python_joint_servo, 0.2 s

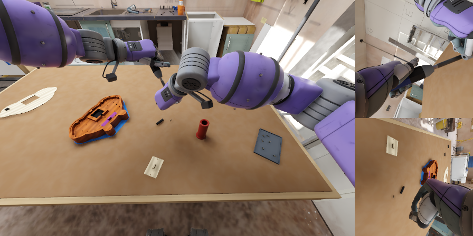R joints 106 28 -79 111 57 -71 -41, 534 18 928, 69 -17 -70, -20 89 -42, 0, tips 18 39 106, 19 51 107, 7 44 71, -10 41 63. L joints 148 38 -138 89 48 18 29, 659 82 1018, 60 -29 -75, -13 88 -45, 0, tips 64 -96 79, 21 -42 84, 5 -38 77, -11 -31 64. Torso joints 378. Base. Head 0 50. Camera 179 0 1253, 64 0 -77, 0 -100 0
right.servo_j([1.858, 0.486, -1.371, 1.938, 1.003, -1.233, -0.709])
right.gripper.move(0.000)
right.move_thumb(0.018, 0.039, 0.106)
right.move_index(0.019, 0.051, 0.107)
right.move_middle(0.007, 0.044, 0.071)
right.move_ring(-0.010, 0.041, 0.063)
left.servo_j([2.591, 0.663, -2.406, 1.561, 0.830, 0.323, 0.510])
left.gripper.move(0.000)
left.move_thumb(0.064, -0.096, 0.079)
left.move_index(0.021, -0.042, 0.084)
left.move_middle(0.005, -0.038, 0.077)
left.move_ring(-0.011, -0.031, 0.064)
torso.move(0.378)
base.move(0.000, 0.000, 0.000)
head.move(0.000, 0.871)

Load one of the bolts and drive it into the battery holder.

right.servo_j([1.855, 0.487, -1.372, 1.938, 1.001, -1.231, -0.709])
right.move_thumb(0.018, 0.040, 0.106)
right.move_index(0.019, 0.050, 0.107)
right.move_middle(0.007, 0.044, 0.070)
left.servo_j([2.639, 0.650, -2.454, 1.529, 0.778, 0.347, 0.597])
left.move_thumb(0.064, -0.096, 0.080)
left.move_index(0.022, -0.042, 0.080)
left.move_middle(0.005, -0.039, 0.072)
left.move_ring(-0.011, -0.034, 0.061)
